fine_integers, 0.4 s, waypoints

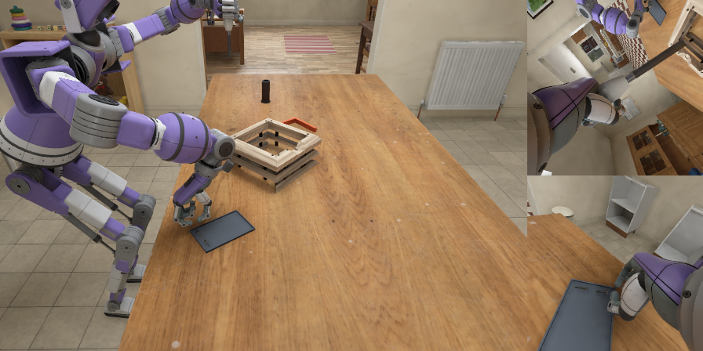R 442 -387 20, 14 -22 -97, -93 -36 -6, 2, tips 17 34 106, 18 60 108, 6 43 74, -10 40 66. L 578 122 460, 97 -23 -6, 23 97 3, 0, tips 35 -64 102, 20 -38 68, 6 -37 67, -9 -33 63. Base. Camera 605 -1076 638, 2 83 -56, 100 -2 1
44189,-38678,2024,24851,-17140,3706,242,1739,3425,10626,1808,6032,10798,601,4303,7430,-992,3993,6628,57752,12162,45963,2166,16200,-1529,0,3468,-6381,10228,2021,-3761,6803,562,-3669,6741,-906,-3337,6265,0,0,0

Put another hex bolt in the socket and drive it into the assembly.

45366,-40250,522,24510,-17480,3837,241,1740,3417,10627,1805,5997,10782,598,4347,7410,-990,3994,6595,57731,12147,46009,2173,16254,-1528,0,3392,-6512,10160,2020,-4460,5903,557,-4588,5769,-1032,-4329,5157,-1,-1,0
